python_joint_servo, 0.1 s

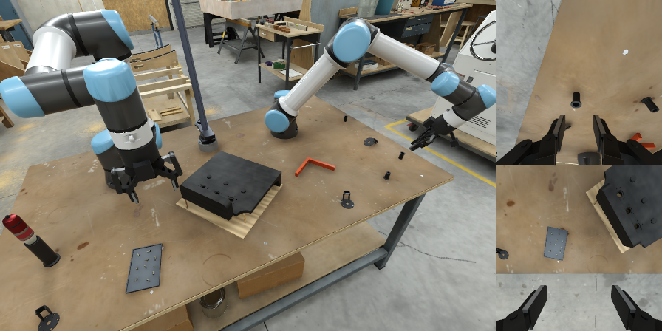R joints 2 5 90 95 90 2, 583 -267 309, 0 0 -100, 0 100 0, 85. L joints -46 37 75 85 97 -14, 552 780 95, -41 -24 -88, 50 -86 1, 40. Camera 1076 -218 724, -72 29 -63, 41 91 -5
right.servo_j([0.035, 0.089, 1.576, 1.665, 1.571, 0.035])
right.gripper.move(0.085)
left.servo_j([-0.806, 0.652, 1.309, 1.492, 1.698, -0.250])
left.gripper.move(0.040)

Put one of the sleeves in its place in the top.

left.servo_j([-0.816, 0.644, 1.374, 1.550, 1.702, -0.259])
